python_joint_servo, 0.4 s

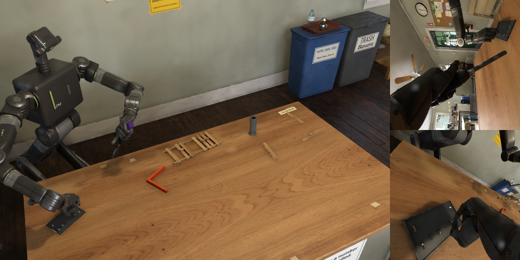R joints 69 62 -82 64 120 -88 -118, 423 -422 797, 2 1 -100, -40 91 0, 0, tips 17 40 107, 19 52 109, 7 45 63, -10 43 56, -21 42 51. L joints 66 17 -59 88 -105 34 116, 580 -117 1022, 70 -44 -56, 28 89 -35, 0, tips 64 -97 79, 21 -31 76, 5 -27 65, -11 -26 61, -29 -45 74. Torso joints 273. Base. Camera 1436 -1076 2001, -38 71 -59, 90 44 -5
right.servo_j([1.203, 1.082, -1.427, 1.124, 2.089, -1.535, -2.055])
right.gripper.move(0.000)
right.move_thumb(0.017, 0.040, 0.107)
right.move_index(0.019, 0.052, 0.109)
right.move_middle(0.007, 0.045, 0.063)
right.move_ring(-0.010, 0.043, 0.056)
right.move_little(-0.021, 0.042, 0.051)
left.servo_j([1.154, 0.295, -1.024, 1.530, -1.832, 0.586, 2.031])
left.gripper.move(0.000)
left.move_thumb(0.064, -0.097, 0.079)
left.move_index(0.021, -0.031, 0.076)
left.move_middle(0.005, -0.027, 0.065)
left.move_ring(-0.011, -0.026, 0.061)
left.move_little(-0.029, -0.045, 0.074)
torso.move(0.273)
base.move(0.000, 0.000, 0.000)

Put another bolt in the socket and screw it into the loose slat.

right.servo_j([1.197, 1.157, -1.393, 1.425, 2.182, -1.334, -2.056])
right.move_thumb(0.020, 0.057, 0.096)
right.move_index(0.023, 0.036, 0.096)
right.move_ring(-0.010, 0.043, 0.057)
left.servo_j([1.164, 0.296, -1.022, 1.534, -1.835, 0.596, 2.045])
left.move_thumb(0.064, -0.096, 0.080)
left.move_index(0.021, -0.031, 0.073)
left.move_middle(0.005, -0.029, 0.062)
left.move_ring(-0.011, -0.028, 0.060)
torso.move(0.270)
